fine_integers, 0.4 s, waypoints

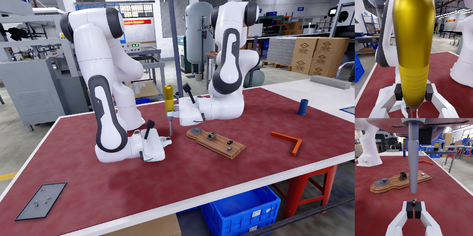R 460 -203 95, 0 100 -2, 100 0 0, 3. L 461 -182 232, -26 -97 1, -97 26 0, 33. Camera 1099 -320 519, -87 22 -44, 28 96 -6
46009,-20344,9509,-12246,-12182,-11986,265,46112,-18213,23179,10066,-13083,10151,3348

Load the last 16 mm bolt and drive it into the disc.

46019,-20013,9489,-12096,-12104,-12105,541,46114,-18317,23195,10052,-13093,10139,0
